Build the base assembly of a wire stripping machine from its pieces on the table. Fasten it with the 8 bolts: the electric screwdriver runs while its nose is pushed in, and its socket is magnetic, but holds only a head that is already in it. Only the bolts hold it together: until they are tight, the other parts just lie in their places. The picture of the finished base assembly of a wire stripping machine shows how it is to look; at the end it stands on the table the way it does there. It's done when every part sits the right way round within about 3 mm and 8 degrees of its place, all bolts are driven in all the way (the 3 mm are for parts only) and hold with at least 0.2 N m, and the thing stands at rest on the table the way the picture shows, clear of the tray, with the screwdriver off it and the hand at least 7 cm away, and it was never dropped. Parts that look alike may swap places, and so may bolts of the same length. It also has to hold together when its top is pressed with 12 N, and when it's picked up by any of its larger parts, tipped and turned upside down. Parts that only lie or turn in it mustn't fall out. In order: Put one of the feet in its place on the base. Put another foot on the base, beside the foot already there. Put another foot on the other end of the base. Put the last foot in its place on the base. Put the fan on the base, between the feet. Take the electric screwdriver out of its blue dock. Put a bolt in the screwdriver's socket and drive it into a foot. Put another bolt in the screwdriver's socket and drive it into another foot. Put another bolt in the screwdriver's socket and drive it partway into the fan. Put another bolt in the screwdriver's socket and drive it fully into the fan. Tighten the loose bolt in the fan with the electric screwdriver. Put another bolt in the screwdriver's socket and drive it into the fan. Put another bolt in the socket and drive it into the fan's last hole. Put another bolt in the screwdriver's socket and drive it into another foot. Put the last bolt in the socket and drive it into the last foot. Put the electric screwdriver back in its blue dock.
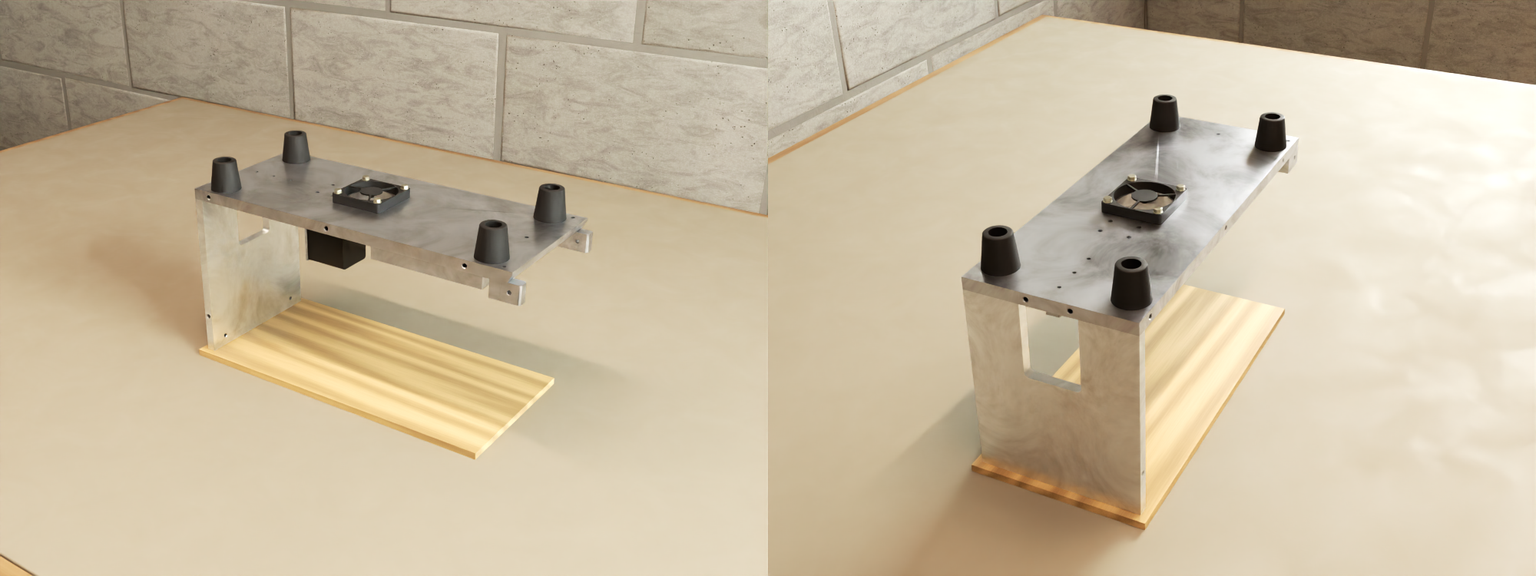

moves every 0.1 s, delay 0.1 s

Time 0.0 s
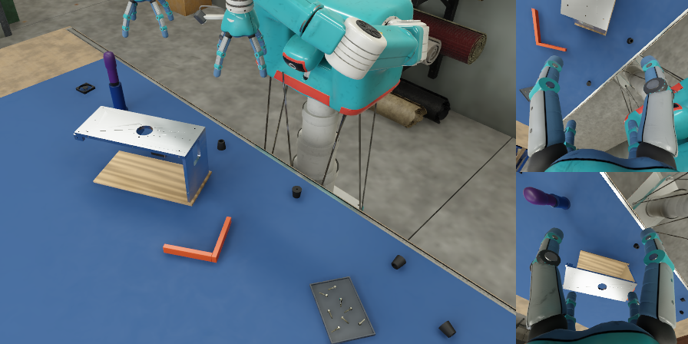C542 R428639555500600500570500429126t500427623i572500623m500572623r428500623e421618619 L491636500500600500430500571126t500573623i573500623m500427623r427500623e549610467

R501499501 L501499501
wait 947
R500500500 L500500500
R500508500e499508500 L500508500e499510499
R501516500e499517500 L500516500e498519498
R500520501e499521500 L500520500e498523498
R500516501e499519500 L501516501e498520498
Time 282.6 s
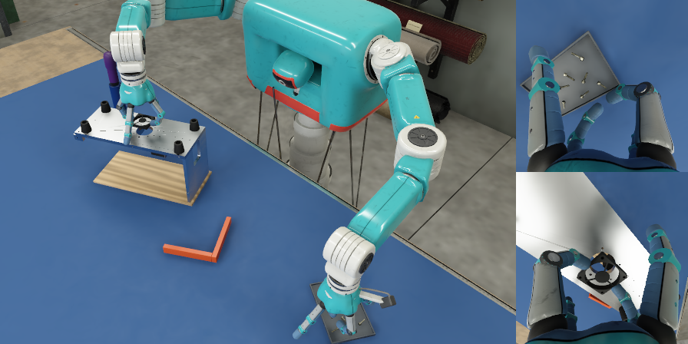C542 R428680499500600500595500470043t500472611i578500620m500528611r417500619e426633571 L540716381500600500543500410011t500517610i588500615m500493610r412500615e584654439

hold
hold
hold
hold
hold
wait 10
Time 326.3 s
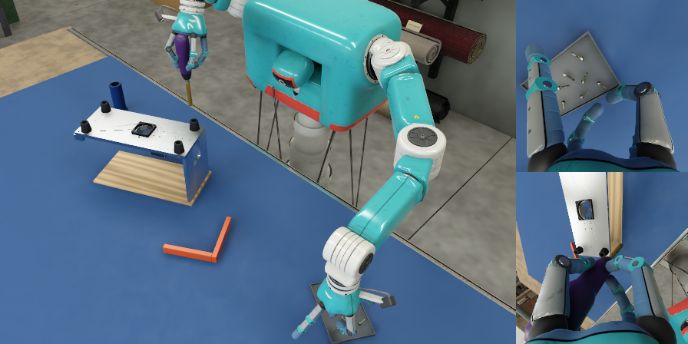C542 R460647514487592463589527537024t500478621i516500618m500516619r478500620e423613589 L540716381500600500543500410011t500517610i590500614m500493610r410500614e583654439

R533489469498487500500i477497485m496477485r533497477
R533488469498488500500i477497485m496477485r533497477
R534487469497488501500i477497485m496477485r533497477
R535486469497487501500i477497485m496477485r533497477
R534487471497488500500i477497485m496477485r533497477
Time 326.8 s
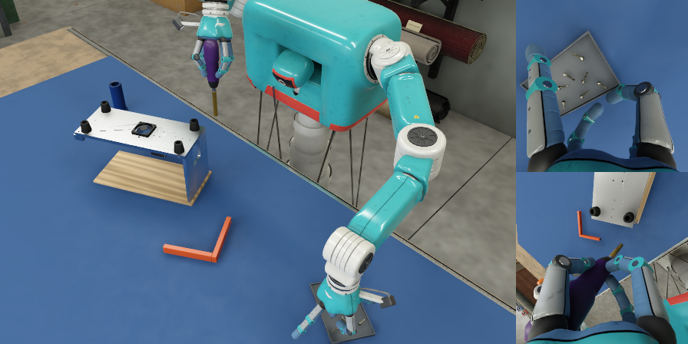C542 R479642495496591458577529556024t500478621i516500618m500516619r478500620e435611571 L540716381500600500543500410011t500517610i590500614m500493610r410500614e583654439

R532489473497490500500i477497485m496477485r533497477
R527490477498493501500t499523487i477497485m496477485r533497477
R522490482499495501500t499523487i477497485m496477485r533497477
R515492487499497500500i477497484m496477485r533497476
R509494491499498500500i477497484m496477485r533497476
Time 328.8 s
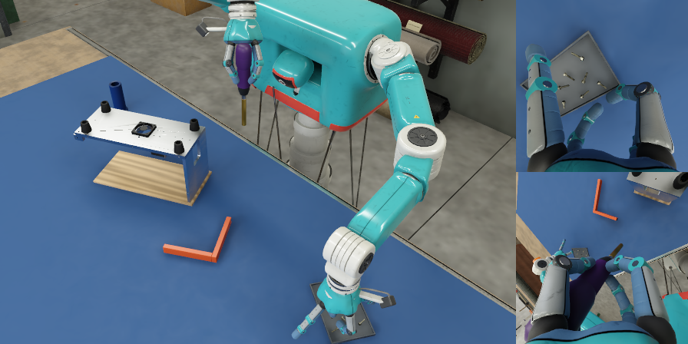C542 R493637481502589455569532565024t500478621i516500618m500516619r478500621e448609559 L540716381500600500543501410011t500517610i590500614m500493610r410500614e583654439

Rt499523486i478497485m495478485r534497475
Rt499523486i478497485m495478485r534497475
Rt499523486i478497485m495478485r534497475
Rt499523486i478497485m495478485r534497475
Rt499523486i478497485m495478485r534497475
Rt499523486i478496485m495478485r534497475
Rt499523486i478496485m495478485r534497475
Rt499523486i478496485m495478486r534497475
Rt499523486i478496485m495478486r534497475
Rt499523486i478496485m495478486r534497475
Rt499523486i478496485m495478486r534497475
Rt499523486i478496485m495478486r534497475
Rt499523486i478496486m495478486r534497475
Rt499523486i478496486m495478486r534497475
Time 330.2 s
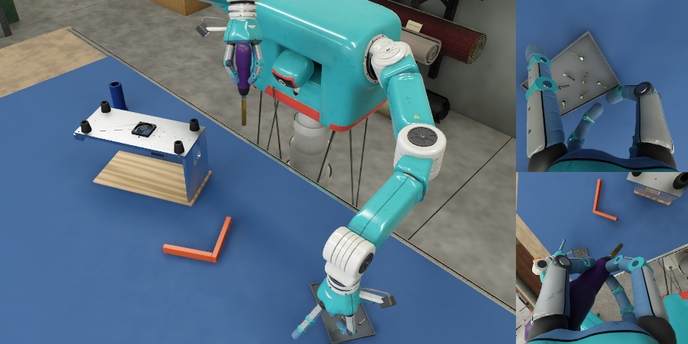C542 R493637481502589455569532565024t500478621i516500618m500516619r478500621e448609559 L540716381500600500543501410011t500517610i590500614m500493610r410500614e583654439

Rt499523486i478496486m495478486r534497475
Rt499523486i478496486m495478486r534497475
Rt499523486i478496486m495478486r534497475
Rt499523486i478496486m495478486r534497475
Rt499523486i478496486m495478486r534497475
Rt499523486i478496486m495478486r534497475
Rt499523486i478496486m495478486r534497475
Rt499523486i478496486m494478486r534497475
Rt499523486i478496486m494478486r534496474
Rt499523486i478496486m494478486r534496474
Rt499523486i478496486m494478486r534496474
Rt499523486i479496486m494478486r534496474
Rt499523486i479496486m494478486r534496474
Rt499523486i479496486m494479486r534496474
Rt499523486i479496486m494479486r534496474
Rt499524486i479496486m494479486r534496474
Rt499524486i479496486m494479486r535496474
Rt499524486i479496486m494479486r535496474
Rt499524485i479496486m494479486r535496474
Rt499524486i479496486m494479487r535496474
Rt499524486i479496486m494479487r535496474
Rt499524486i479496486m494479487r535496474
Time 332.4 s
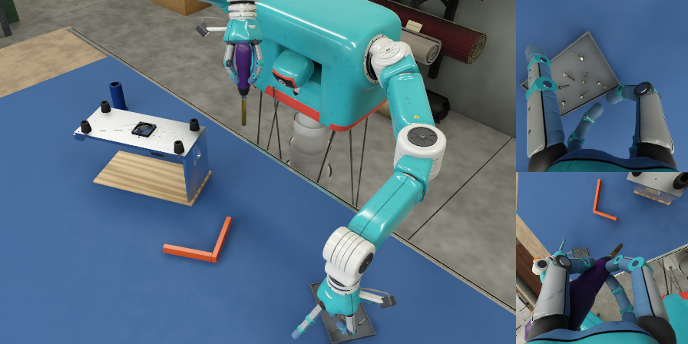C542 R493637481502589455569532565024t500478621i516500618m500516619r478500620e448609559 L540716381500600500543501410011t500517610i590500614m500493610r410500614e583654439

Rt499524485i479496486m494479486r535496473
Rt499524485i479496486m494479486r535496473
Rt499524485i479496486m494479486r535496474
Rt499524485i479496486m494479486r534496474
Rt499524485i479496486m494479486r535496473
Rt499524485i479495486m494479486r535496473
Rt499524485i479495486m494479486r535496473
Rt499524485i479495486m494479486r534496474
Rt499524485i479495486m494479486r534496474
Rt499524485i479495486m494479486r535496473
Rt499524485i479495486m494479486r535496473
Rt499524486i479495487m494479487r535496474
Rt499524485i479495486m494479487r534496474
Rt499524485i479495486m494479487r535496474
Rt499524485i479495486m494479486r535496473
Rt499524485i479495486m493479486r535496473
Rt499524486i479495487m493479487r535496474
Rt499524485i479495487m493479487r534496474
Rt499524485i479495487m493479487r535496474
Rt499524485i479495486m493479487r535496473
Rt499524485i479495486m493479487r535496473
Rt499524485i480495487m493479487r535496474
Rt499524485i480495487m493479487r535496474
Rt499524485i480495487m493479487r535496474
Rt499524485i480495487m493479487r535496474
Rt499524485i480495487m493480487r535496474
Rt499524485i480495487m493480487r535496474
Rt499524485i480495487m493480487r535496474
Rt499524485i480495487m493480487r535496474
Rt499524485i480495487m493480487r535496474
Rt499524485i480495487m493480487r535496474
Rt499524485i480495487m493480487r535496474
Rt499524485i480495487m493480487r535496474
Rt499524485i480495487m493480487r535496474
Rt499524485i480495487m493480487r535496474
Rt499524485i480495487m493480487r535496474
Rt499524485i480495487m493480488r535495474
Rt499524485i480495487m493480488r535495474
Rt499524485i480495487m493480488r535495474
Rt499524485i480495487m493480487r535495473
Rt499524484i480495487m493480487r535495473
Rt499524485i480495487m493480487r535495474
Rt499524485i480495487m493480487r534495474
Rt499524485i480495487m493480487r535495474
Rt499524484i480494487m493480487r535495473
Rt499524484i480494487m493480487r535495473
Rt499524485i480494488m492480488r534495474
Rt499524485i480494487m492480487r534495474
Rt499524485i480494487m492480487r535495473
Rt499524485i480494487m492480487r535495473
Rt499524485i480494488m492480488r535495474
Rt499524485i480494488m492480488r534495474
Rt499524485i480494488m492480488r535495474
Rt499524485i480494488m492480488r535495474
Rt499524485i480494488m492480488r535495474
Rt499524485i481494488m492480488r535495474
Rt499524485i481494488m492480488r535495474
Rt499524485i481494488m492480488r535495474
Rt499524485i481494488m492480488r535495474
Rt499524485i481494488m492480488r535495474
Rt499524485i481494488m492480488r535495474
Rt499524485i481494488m492480488r535495474
Rt499524485i481494488m492481488r535495474
Rt499524485i481494488m492481488r535495474
Rt499524485i481494488m492481488r535495474
Rt499524485i481494488m492481488r535495474
Rt499524485i481494488m492481488r535495474
Rt499524485i481494488m492481488r535495474
Rt499524485i481494488m492481488r535495474
Rt499524485i481494488m492481488r535495474
Rt499524485i481494488m492481488r535495474
Rt499524485i481494488m492481488r535495474
Rt499524485i481494488m492481488r535495474
Rt499524485i481494488m492481488r535495474
Rt499524485i481494488m492481488r535495474
Rt499524485i481494488m492481488r535495474
Rt499524485i481494488m492481488r535495473
Rt499524485i481494488m491481488r535495473
Rt499524485i481494488m491481488r534495474
Rt499524485i481494488m491481488r534495474
Rt499524485i481494488m491481488r535495473
Rt499524485i481494488m491481488r535495473
Rt499524485i481494488m491481488r535495474
Rt499524485i481494488m491481488r534495474
Rt499524485i481494488m491481488r535495474
Rt499524485i481493488m491481488r535495473
Rt499524485i481493488m491481488r535495473
Rt499524485i481493488m491481488r534495473
Rt499524485i481493488m491481488r534495474
Rt499524485i481493488m491481488r535495473
Rt499524485i482493488m491481488r535495473
Rt499524485i482493488m491481488r535494473
Rt499524485i482493488m491481488r534494473
Rt499524485i482493488m491481488r535494473
Rt499524485i482493488m491481488r535494473
Rt499524485i482493488m491481488r535494473
Rt499524485i482493488m491481488r535494473
Rt499524485i482493488m491481488r535494473
Rt499524485i482493488m491481488r535494473
Rt499524485i482493488m491481488r535494473
Rt499524485i482493488m491482488r535494473
Rt499524485i482493488m491482488r535494473
Rt499524485i482493488m491482488r535494473
Rt499524486i482493489m491482489r535494474
Rt499524485i482493489m491482489r535494473
Rt499524485i482493489m491482489r535494473
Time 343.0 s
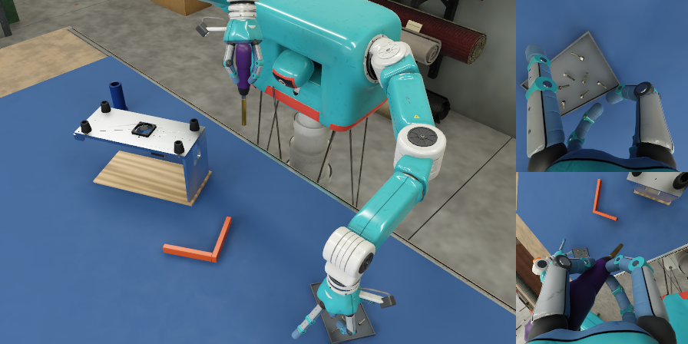C542 R493637481502589455569532565024t500478621i516500618m500516619r479500620e448609559 L540716381500600500543501410011t500517610i590500614m500493610r410500614e583654439

Rt499524485i482493489m491482489r535494474
Rt499524485i482493489m491482489r534494474
Rt499524485i482493489m491482489r535494473
Rt499524485i482493489m490482489r535494473 L501500500
Rt499524485i482493489m490482489r535494473 L501503500
Rt499524485i482493489m490482489r534494474 L501508500
Rt499524485i482493489m490482489r534494474 L501511500
Rt499524485i482493489m490482489r535494473 L501512500
Rt499524485i482493489m490482489r535494473 L501511500
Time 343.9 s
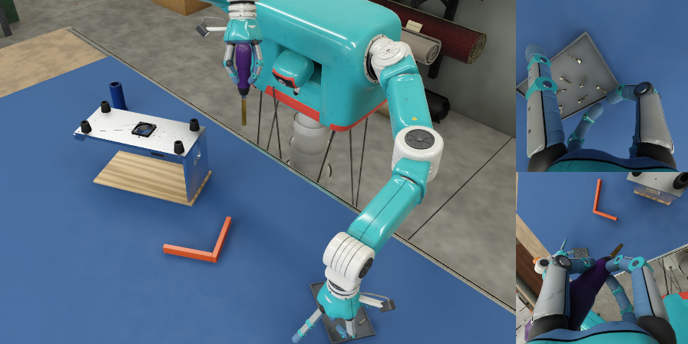C542 R493637481502589455569532565024t500478621i516500618m500516619r479500620e448609559 L540720381500600501543501410011t500517610i590500614m500493610r410500614e582656439

Rt499524485i482493489m490482489r535494473 L502510500
Rt499524485i482493489m490482489r534494473 L501508501
Rt499524485i482493489m490482489r534494473 L501505500
Rt499524485i482493489m490482489r535494473 L501503500
Rt499524485i482493489m490482489r535494473 L500502500
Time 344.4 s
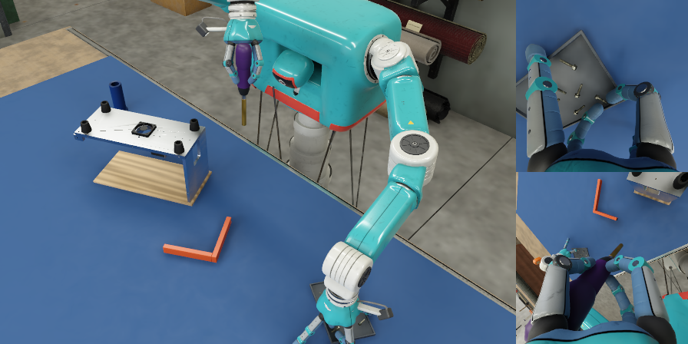C542 R493637481502589455569532565024t500478621i516500618m500516619r479500620e448609559 L541726381500600501543501410011t500517610i590500614m500493610r410500614e581659440

Rt499524485i482493489m490482489r535494473 L500501500
Rt499524485i483493489m490482489r534494473
Rt499524485i483493489m490482489r534494473
Rt499524485i483493489m490482489r535494473 L500500501500500500500
Rt499524485i483493489m490482489r535494473
Rt499524485i483493489m490482489r535494473
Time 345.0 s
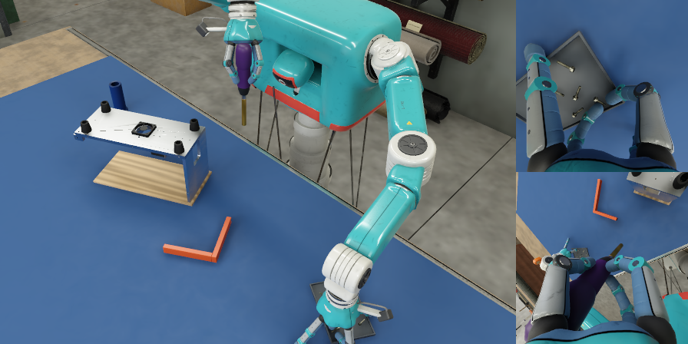C542 R493637482502589455569532565024t500478621i516500618m500516619r479500620e448609559 L541726380500600500543500410010t500515609i591500613m500493610r410500614e580659440

Rt499524485i483493489m490482489r535494473
Rt499524485i483492489m490482489r535494473 Lm500503500
Rt499524485i483492489m490482489r535494473 Lt500499500m500506498r499500499
Rt499524485i483492489m490482489r535494473 Lt500496499i498500501m500509495r501500501
Rt499524485i483492489m490482489r535494473 Lt500495498i497500502m500508495r503500502
Rt499524485i483492489m490482489r535494473 Li496500503r503500502
Rt499524485i483492489m490482489r535494473 Lt500497499i495500503m500504498r504500503
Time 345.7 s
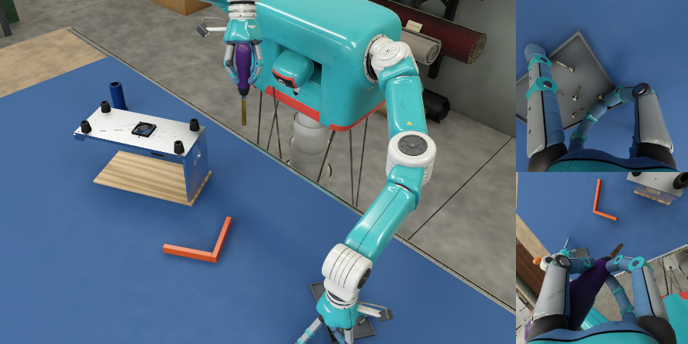C542 R493637482502589455569532565024t500478621i516500618m500516619r479500620e448609559 L541726380500600500543500410000t500512608i590500614m500501606r411500614e580659440

Rt499524485i483492489m490482489r535494473 Lr505500504
Rt499524485i483492489m490483489r535494473 Lt500497499
Rt499524485i483492489m490483489r535494473 Li496500503m500504498
Rt499524485i483492489m490483489r535494473 Lt500497499i496500503r504500503
Rt499524485i483492490m490483490r535494473 Lm500505498
Rt499524485i483492490m490483490r535494473 Lt500496498m500505497
Rt499524485i483492490m490483490r535494473
Rt499524485i483492490m490483490r535494473
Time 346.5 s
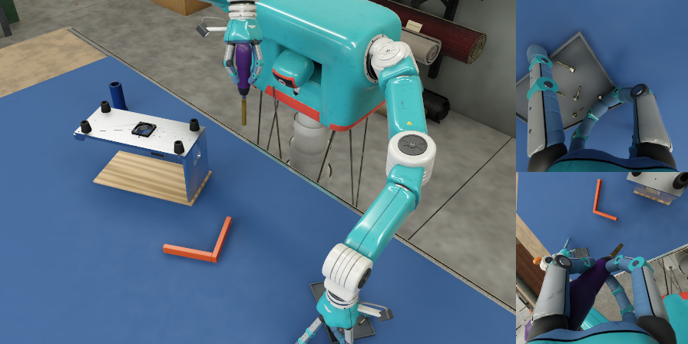C542 R493637482502589455569532565024t500478621i516500618m500516619r479500620e448609559 L541726381500600500543500410000t500511609i589500615m500501608r412500615e580659440

Rt499524485i483492490m489483490r535494473
Rt499524485i483492490m489483490r535494473
Rt499524485i483492490m489483490r535494473
Rt499524485i483492490m489483490r535494473
Rt499524485i483492490m489483490r535494473
Rt499524485i483492490m489483490r535494473
Rt499524485i483492490m489483490r535494473
Rt499524485i483492490m489483490r535494473
Rt499524485i483492490m489483490r535494473
Rt499524485i483492490m489483490r535494473
Rt499524485i483492490m489483490r535494473
Rt499524485i483492490m489483490r535494473 L500496501
Rt499524485i484492490m489483490r535494473 L500492501
Rt499524485i484492490m489483490r535494473 L500486500t500496498m500505496
Rt499524485i484492490m489483490r535493473 L500480500
Rt499524485i484492490m489483490r535493473 L501480501
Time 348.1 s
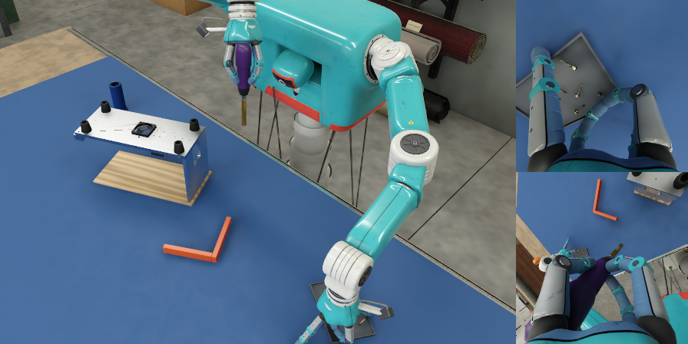C542 R493637481502589455569532565024t500478621i516500618m500516619r479500620e448609559 L541722380500600500543500410000t500511609i585500618m500501608r415500617e582656439

Rt499524485i484492490m489483490r535493473 L501485501
Rt499524485i484492490m489483490r535493473 L500491500
Rt499524485i484492490m489483490r535493473 L500495501
Rt498524485i484492490m489483490r535493473
Rt498524485i484492490m489483490r535493473
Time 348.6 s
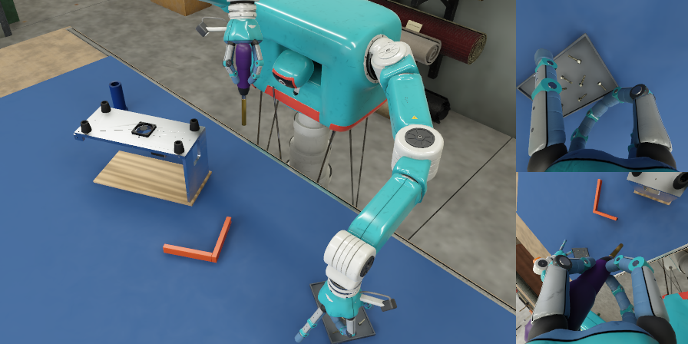C542 R493637481502589455569532565024t500478621i516500618m500516619r479500620e448609559 L541717380500600500543500410000t500511610i584500618m500501608r415500618e583654439

Rt498524485i484492490m489483490r535493473
Rt498524485i484492490m489483490r535493473
Rt498524485i484492490m489483490r535493473
Rt498524485i484492490m489483490r535493473
Rt498524485i484492490m489483490r535493473
Rt498524485i484492490m489483490r535493473
Rt498524485i484492490m489484490r535493473
Rt498524485i484492490m489484490r535493472
Rt498524485i484492490m489484490r535493473
Rt498524485i484492490m489484490r535493473
Rt498524485i484491490m489484490r535493473 Lm500505496
Rt498524485i484491490m489484490r535493473 L500497501t500497499i504500497m500500499r497500498
Rt498524485i484491490m489484490r535493473 L499495501t500499500i509500493m500493501r493500495
Rt498524485i484491490m489484490r535493472 L499494501t500500502i509500493m500488503
Rt498524485i484491490m489484490r535493472 L499495501t500501501i508500494
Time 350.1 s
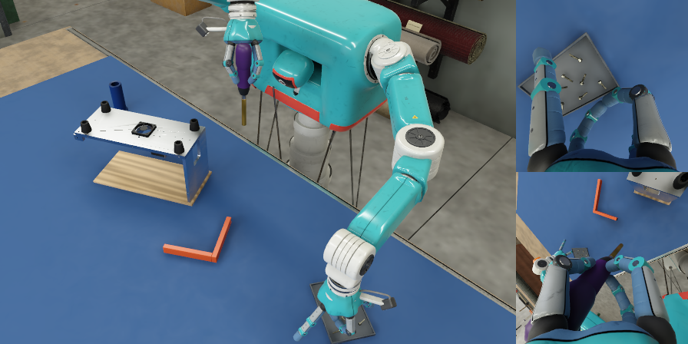C542 R493637481502589455569532565024t500479621i516500618m500516618r479500620e448609559 L540716381500600500543500410001t500510610i588500616m500496609r410500614e582654439

Rt498524485i484491490m489484490r535493473 Lt500501501i506500495r496500497
Rt498524485i484491490m489484490r535493473 Lr497500497
Rt498524485i484491490m489484491r535493473 L501498500i503500497r497500497
Rt498524485i484491490m489484490r535493472 Lr497500497
Rt498524485i484491490m489484490r535493472 Li504500497r498500498
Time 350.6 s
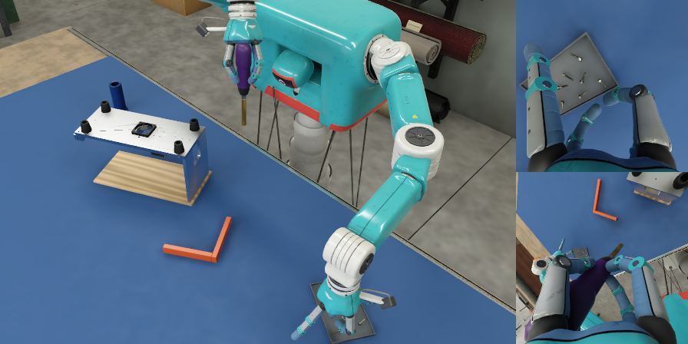C542 R493637481502589455569532565024t500479621i516500618m500516619r479500620e448609559 L540715380500600500543500410009t500511611i591500613m500489611r409500613e582654439

Rt498524485i484491490m489484491r535493473 Lr498500498
Rt498524485i484491490m489484491r535493473
Rt498524485i484491490m489484491r535493473 Li503500497r497500497
Rt498524485i484491490m489484490r535493472 Li503500497
Rt498524485i484491490m489484490r535493472 Li503500497
Rt498524485i484491490m489484491r535493473
Rt498524485i484491490m489484491r535493473
Rt498524485i484491490m489484491r535493473 L501500501
Rt498524485i484491490m489484491r535493473 L502502500
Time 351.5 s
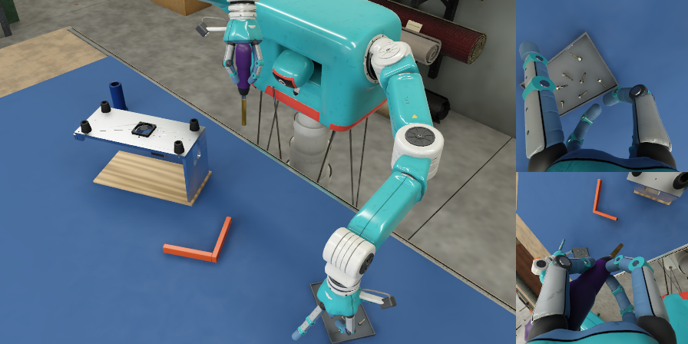C542 R493637481502589455569532565024t500478621i516500618m500516619r479500620e448609559 L540715381500600500543500410009t500511611i593500611m500489611r410500614e582654439

Rt498524485i484491490m489484491r535493473 L502506499
Rt498524485i484491490m489484491r535493473 L502510499
Rt498524485i484491490m489484491r535493473 L503512499
Rt498524485i484491490m489484491r535493472 L503512499
Rt498524485i484491490m489484491r535493472 L502510499
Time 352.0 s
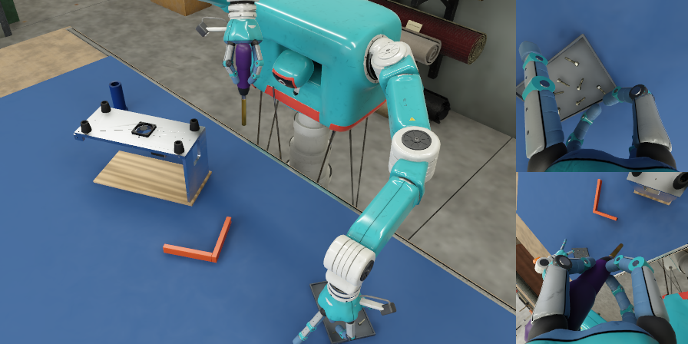C542 R493637481502589455569532565024t500479621i516500618m500516619r479500620e448609559 L541721380500600500543500410009t500511611i593500611m500489611r410500614e581657440

Rt498524485i484491490m489484491r535493473 L501509500
Rt498524485i484491490m489484491r535493473 L501507500
Rt498524485i484491490m489484491r535493473 L501505500
Rt498524485i484491490m489484491r535493472 L500503501
Rt498524485i484491490m489484491r535493472 L500502501
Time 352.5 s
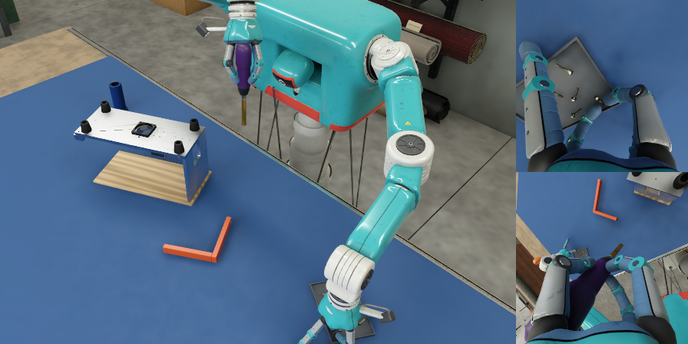C542 R493637482502589455569532565024t500479621i516500618m500516619r479500620e448609559 L541726379500600500543500410008t500511611i593500611m500489611r410500614e579659440

Rt498524485i484491490m489484491r535493473
Rt498524485i484491490m489484491r535493473
Rt498524485i484491490m489484491r535493472 Lt500502502
Rt498524485i484491490m489484491r535493472
Rt498524485i484491490m489484491r535493473 Lt500503503
Rt498524485i484491490m489484491r535493473 Lt500502503i503500497m500501500r494500494
Rt498524485i484491490m489484491r535493472 Lt500497502m500505500
Rt498524485i484491490m489484491r535493472
Rt498524485i484491490m489485491r535493472 Lt500496501m500505500
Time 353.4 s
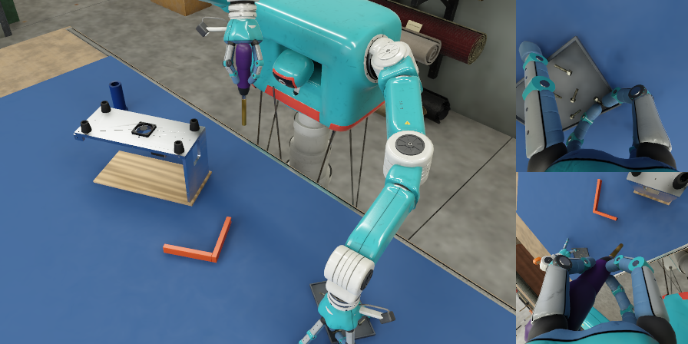C542 R493637482502589455569532565024t500479621i516500618m500516619r479500620e448609559 L541726379500600500543500410003t500508610i593500611m500491611r408500613e579659440

Rt498524485i484491490m489485491r535493473 L500498501t500496501m500505500
Rt498524485i484491490m489485491r535493473 L500500501t500499499i503500498m500503498
Rt498524485i484491490m489485491r535493472 Lt500498497i501500499m500505495r498500498
Rt498524485i484491490m489485491r535493472 Li499500501r499500500
Rt498524485i484491490m489485491r535493473 Li497500502m500505496r501500500
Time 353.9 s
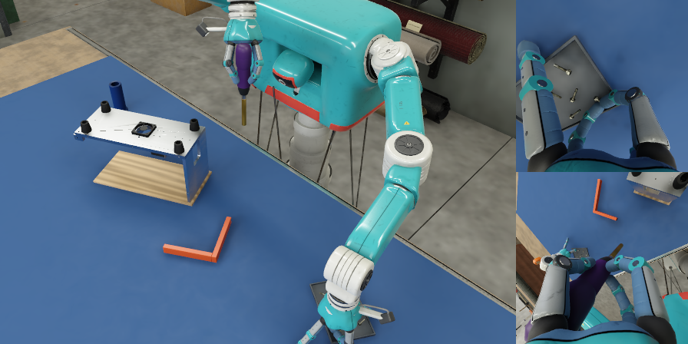C542 R493637482502589455569532565024t500479621i516500618m500516619r479500620e448609559 L541726379500600500543500410000t500506610i594500611m500494611r408500613e578659440

Rt498524485i484491490m489485491r535493473 Li496500503r501500501
Rt498524485i484491490m489485491r535493472 Lt500497498i496500503m500506496r504500503
Rt498524485i484491490m489485491r535493472 Li495500504m500507495r505500504
Rt498524485i484491490m489485491r535493473 Lt500496498i494500504m500508495
Rt498524485i484491490m489485491r535492473 Lt500495497m500509494r504500503
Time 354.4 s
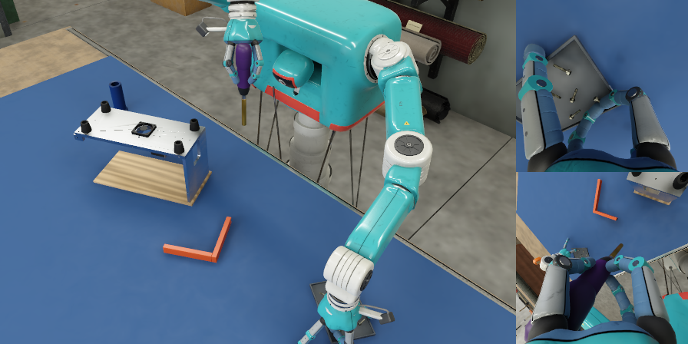C542 R493637482502589455569532565024t500479621i516500618m500516619r479500620e448609559 L541726379500600500543500410000t500506610i590500614m500494610r411500614e578659440

Rt498524485i484490490m489485491r535493472 Li494500504
Rt498524485i484490490m489485491r535493472 L500499501m500509493
Rt498524485i484490491m489485492r535492473
Rt499524485i484490490m489485491r535492473 L500496502
Rt498524485i484490490m489485491r535492472 L501492502r504500503
Rt499524485i484490490m489485491r535492472 L500486501i494500504
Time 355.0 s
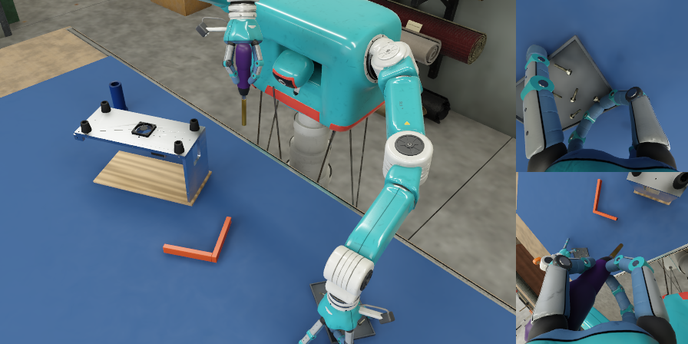C542 R493637481502589455569532565024t500479621i516500618m500516619r479500620e448609559 L541725379500600500543500410000t500506610i587500616m500494611r413500616e580659440

Rt499524485i484490491m489485492r535492473 L499480500i494500504
Rt499524485i484490491m489485492r535492473 L500480501
Rt499524485i484490490m489485491r535492472 L502484501
Rt499524485i484490490m489485491r535492472 L501490501
Rt499524485i484490490m489485491r535492472 Li500500499
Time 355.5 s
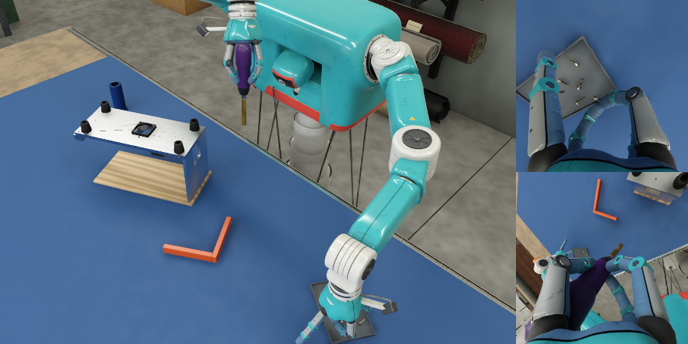C542 R493637481502589455569532565024t500479621i516500618m500516619r479500620e448609559 L541717379500600500543500410000t500506610i581500620m500494611r415500618e582655439

Rt499524485i484490491m489485492r535492473 Li501500499
Rt499524485i484490491m489485492r535492473 Li499500500
Rt499524485i484490490m489485491r535492472 L501498501t500495496i497500502
Rt499524485i484490490m489485491r535492472
Rt499524485i484490490m489485491r535492472 Li497500501
Rt499524485i484490491m489485492r535492473 L500496502500499500500i499500500
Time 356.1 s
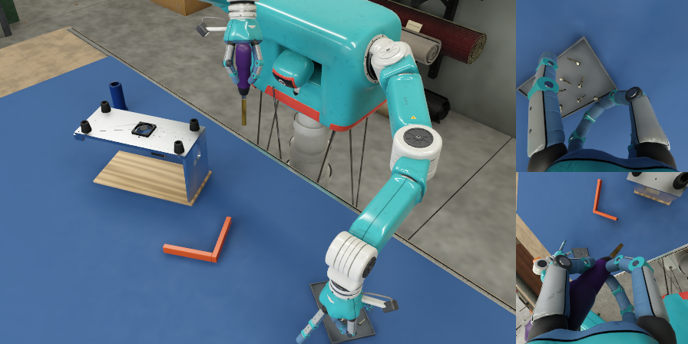C542 R493637481502589455569532565024t500479621i516500618m500516619r479500620e448609559 L541717380500600500543500410000t500506610i578500621m500494611r415500618e582654439

Rt499524485i484490491m489485492r535492473 L499492504501498501500
Rt499524485i484490491m489485492r535492473 L497488509503496502500i498500501
Rt499524485i484490490m489485492r535492472 L495486514504494504500i498500501m500508494
Rt499524485i484490490m489485492r535492472 L494485519506491506500
Rt499524485i484490491m489485492r535492473 L493484524509488508500
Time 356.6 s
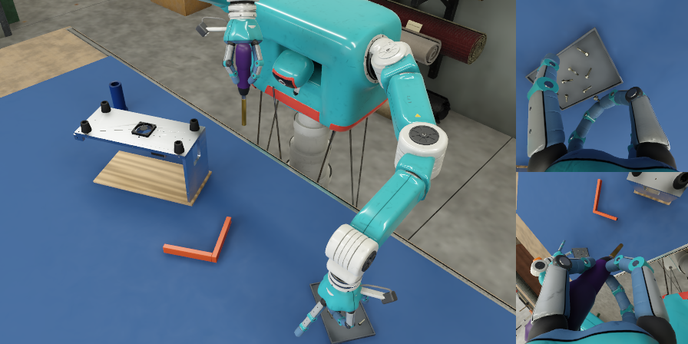C542 R493637481502589455569532565024t500479621i516500618m500516619r479500620e448609559 L539712384495600505550507414000t500506610i576500622m500494611r415500618e587652439

Rt499524485i484490491m489485492r535492473 L491485526511485509500
Rt499524485i484490490m489485492r535492472 L490486528512484509500
Rt499524485i484490490m489485492r535492472 L490488529513484508500
Rt499524485i484490491m489485492r535492473 L490490530514484508500
Rt499524485i484490491m489485492r535492473 L490491530515484508500
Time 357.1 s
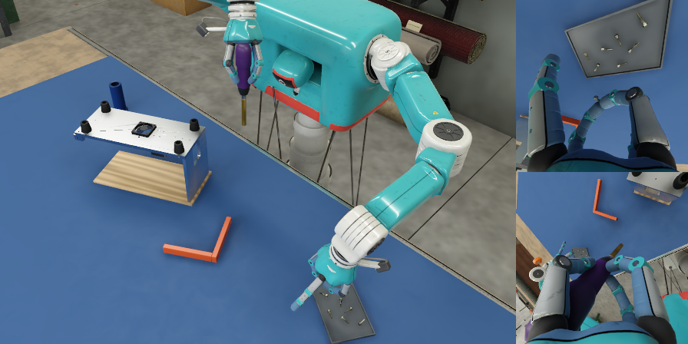C542 R493637481502589455569532565024t500479621i516500618m500516619r479500620e448609559 L533705400476595522569532436000t500506610i576500622m500494611r415500618e598651440

Rt499524485i484490490m489485492r535492472 L490492530516484508500
Rt499524485i484490490m489485492r535492472 L489493530516485507500
Rt499524485i484490490m489485492r535492472 L489493531517486506500
Rt499524485i484490490m489485492r535492473 L488493531517486505500
Rt499524485i484490490m489485492r535492473 L488493531518487505500
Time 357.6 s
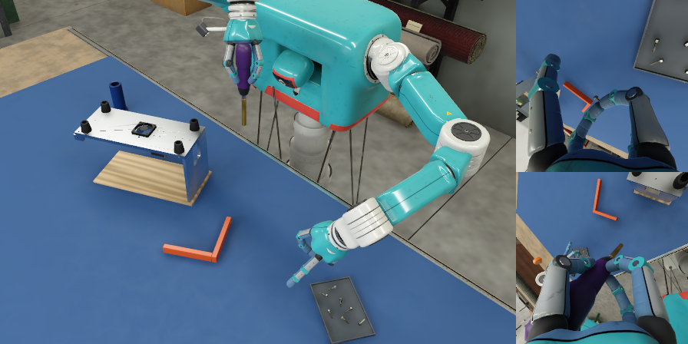C542 R493637481502589455569532565024t500479621i516500618m500516619r479500620e448609559 L527702417456581540578556472000t500506610i576500622m500494611r415500618e607653442

Rt499524485i484490490m489485492r535492472 L488494530519488505500
Rt499524485i484490490m489485492r535492472 L488496530519488504500
Rt499524485i484490490m489485492r535492472 L488495530519489503500
Rt499524485i484490490m489485492r535492473 L488495531520489503500
Rt499524485i484490490m489485492r535492473 L487495531521490503500
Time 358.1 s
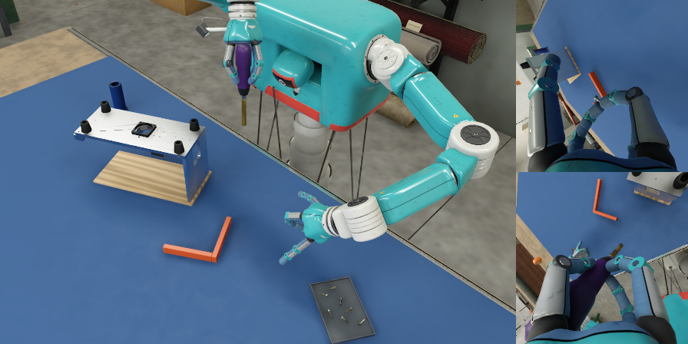C542 R493637481502589455569532565024t500479621i516500618m500516619r479500620e448609559 L519699434441560553576564512000t500506610i576500622m500494611r415500618e613656444

Rt499524485i484490490m489486492r535492472 L488494531521491503500
Rt499524485i484490490m489486492r535492472 L488494531521492503500
Rt499524485i484490490m489486492r535492472 L488495531521493502500t500494496
Rt499524485i484490490m489486492r534492473 L487496530521494502500
Rt499524485i484490490m489486492r534492473 L486497530522495502500m500509494
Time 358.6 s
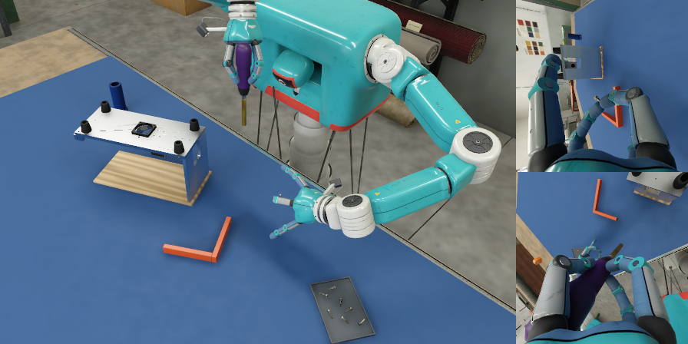C542 R493637482502589455569532565024t500479621i516500618m500516619r479500620e448609559 L512697451429534562569554549000t500505610i576500622m500494611r415500618e615663445

Rt499524485i484490490m489486492r535492472 L485497530522496501500
Rt499524485i484490490m489486492r535492472 L484497530522497501500
Rt499524485i484490490m489486492r535492472 L483497529520498501500
Rt499524485i484490490m489486492r535492473 L481497529516498501500t500494495
Rt499524485i484490490m489486492r534492473 L480497528512499501500
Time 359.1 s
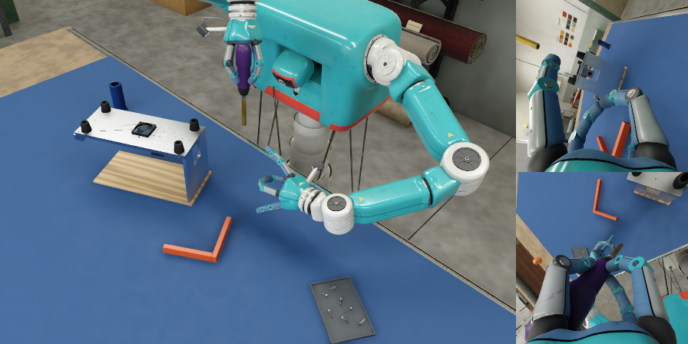C542 R493637481502589455569532565024t500479621i516500618m500516619r479500620e448609559 L503695467425507566564530570000t500505611i576500622m500494611r415500618e611675447

Rt499524485i484490490m489486492r535492472 L480497526508500500500
Rt499524485i484490490m489486492r535492472 L482498521504500500500
Rt499524485i484490490m489486492r535492472 L485498516
Rt499524485i484490490m489486492r535492472 L490498511501500500500
Rt499524485i484490490m489486492r535492472 L494498507
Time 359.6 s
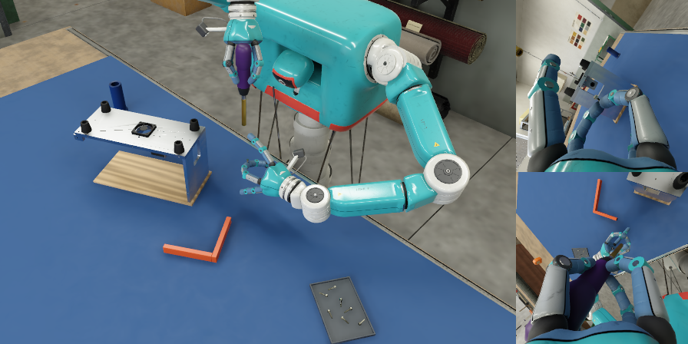C542 R493637481502589455569532565024t500479621i516500618m500516619r479500620e448609559 L493695479425500566564523574000t500505611i576500622m500494611r415500618e604680447

Rt499524485i484490490m489486492r535492472 L497499504
Rt499524485i484490490m489486492r535492472
Rt499524485i484489490m489486492r535492472 L501498501
Rt499524485i484489490m489486492r535492472
Rt499524485i484489490m489486492r535492472
Rt499524485i484489490m489486492r535492472
